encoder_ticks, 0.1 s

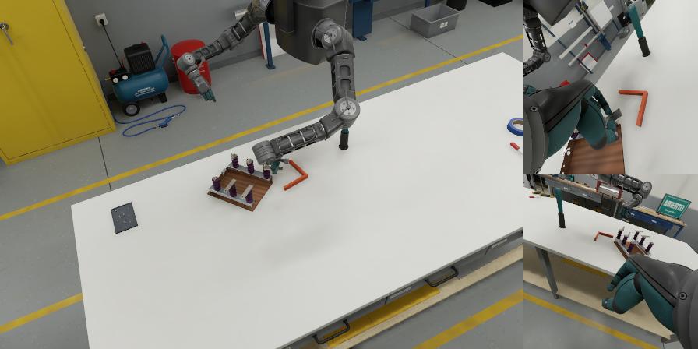R joints 12 45 -16 102 87 -91 -48, 407 -253 170, -30 9 -95, 22 98 2, 8, tips 15 31 124, 16 64 126, 6 44 74, -10 40 66. L joints 44 50 -46 74 95 -108 -120, 465 363 163, -3 -2 -100, 74 67 -3, 5, tips 18 -32 107, 18 -60 108, 7 -45 63, -10 -43 56. Torso joints 425. Base. Camera 1128 1335 1340, -36 -60 -71, -81 58 -8
2188,2556,1869,3208,3043,1017,1499,8,15,31,124,16,64,126,6,44,74,-10,40,66,2545,2616,1520,2890,3128,820,685,5,18,-32,107,18,-60,108,7,-45,63,-10,-43,56,425,0,0,2048

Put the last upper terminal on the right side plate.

2188,2556,1870,3207,3043,1017,1499,8,16,31,124,16,64,126,6,44,74,-10,40,66,2582,2580,1539,2812,3125,841,742,0,18,-36,104,19,-53,105,7,-45,62,-10,-42,56,425,0,0,2048
